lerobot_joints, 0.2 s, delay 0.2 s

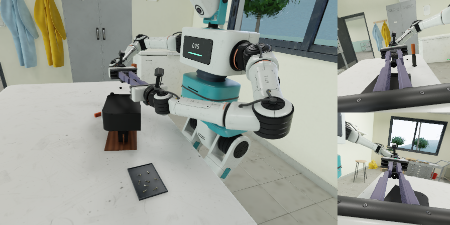R joints 81 67 -105 109 7 49 -117, 399 -79 1023, -1 100 0, 100 1 0, 30. L joints 65 50 -84 112 -10 28 -102, 402 -47 1024, 0 -100 -1, -100 0 0, 17. Torso joints 334. Base. Camera 676 717 1257, -46 -79 -41, -88 48 6
{"right_j1.pos": 81.0, "right_j2.pos": 66.8, "right_j3.pos": -104.6, "right_j4.pos": 108.7, "right_j5.pos": 7.3, "right_j6.pos": 49.4, "right_j7.pos": -117.4, "right_grip.pos": 24, "left_j1.pos": 64.5, "left_j2.pos": 49.7, "left_j3.pos": -83.7, "left_j4.pos": 111.7, "left_j5.pos": -10.3, "left_j6.pos": 28.1, "left_j7.pos": -101.9, "left_grip.pos": 14, "t1.pos": 334.1, "forward.pos": 0.0, "left.pos": 0.0, "turn_left.pos": 0.0}

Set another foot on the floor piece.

{"right_j1.pos": 86.0, "right_j2.pos": 76.8, "right_j3.pos": -107.0, "right_j4.pos": 106.2, "right_j5.pos": -5.1, "right_j6.pos": 58.4, "right_j7.pos": -106.0, "right_grip.pos": 27, "left_j1.pos": 88.1, "left_j2.pos": 52.2, "left_j3.pos": -100.1, "left_j4.pos": 114.4, "left_j5.pos": -27.8, "left_j6.pos": 27.9, "left_j7.pos": -83.2, "left_grip.pos": 0, "t1.pos": 339.7, "forward.pos": 0.0, "left.pos": 0.0, "turn_left.pos": 0.0}
